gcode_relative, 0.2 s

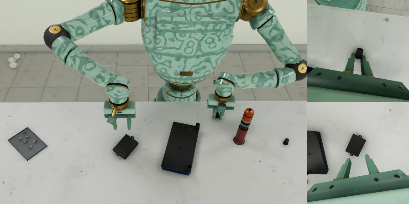R 430 -271 892, 0 1 -100, -1 -100 -1, 42. L 283 141 776, 0 0 -100, 12 99 0, 18. Base. Camera 1143 -168 1772, -69 2 -72, 1 100 1

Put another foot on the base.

T1 G91 G1 X-1.0 Y13.3 Z12.6 A6.3 B0.4 C-3.1 S43.9
T2 G91 G1 X1.2 Y-0.6 Z17.4 A0.0 B0.0 C0.5 S0.0
